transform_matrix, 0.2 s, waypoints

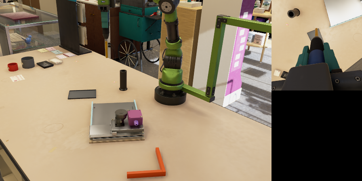R 259 -210 392, 0 0 -100, 71 71 0, 32. Camera 991 820 658, -60 -67 -44, -75 66 2
matrix: -0.708 0.706 -0.005 0.259 0.706 0.708 -0.001 -0.210 0.003 -0.004 -1.000 0.392; gripper: 0.032

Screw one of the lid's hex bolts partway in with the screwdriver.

matrix: -0.892 0.453 -0.004 0.306 0.453 0.892 -0.002 -0.189 0.003 -0.004 -1.000 0.404; gripper: 0.022
